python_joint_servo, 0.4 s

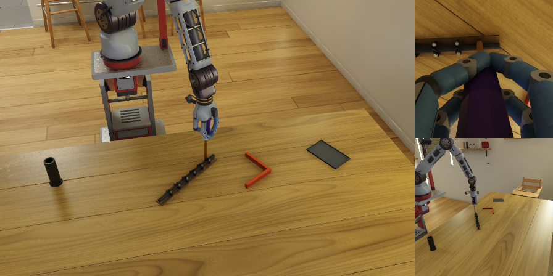R joints -30 44 112 7 24 -103, 651 270 150, -1 5 -100, -60 80 5, 0, tips 21 0 143, 18 9 146, -18 4 143, -18 -6 145. Torso joints 531. Base. Camera 1806 4 1125, -74 17 -64, 22 98 1
arm.servo_j([-0.524, 0.770, 1.948, 0.117, 0.417, -1.803])
arm.gripper.move(0.000)
arm.move_thumb(0.021, 0.000, 0.143)
arm.move_index(0.018, 0.009, 0.146)
arm.move_middle(-0.018, 0.004, 0.143)
arm.move_ring(-0.018, -0.006, 0.145)
torso.move(0.531)
base.move(0.000, 0.000, 0.000)

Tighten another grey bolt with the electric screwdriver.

arm.servo_j([-0.524, 0.768, 1.948, 0.118, 0.419, -1.803])
arm.move_thumb(0.017, 0.018, 0.130)
arm.move_index(0.018, -0.027, 0.122)
arm.move_middle(-0.018, -0.024, 0.124)
arm.move_ring(-0.018, 0.028, 0.122)
